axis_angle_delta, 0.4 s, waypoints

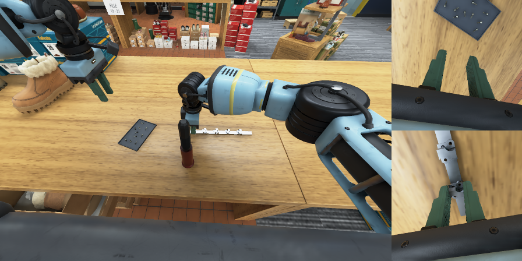R 561 31 785, 0 0 -100, -100 -1 0, 19. L 556 318 961, 0 0 -100, -100 -1 0, 30. Base. Camera 208 4 1240, 60 3 -80, 5 -100 0

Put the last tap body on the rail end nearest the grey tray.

right position: -0.1 -0.1 -0.1; rotation: 0.19 -0.06 -0.98 0.5; gripper: 0.0
left position: 0.0 0.1 0.1; rotation: 0.03 0.03 -1.00 0.5
base: 0.0 -0.1 0.0
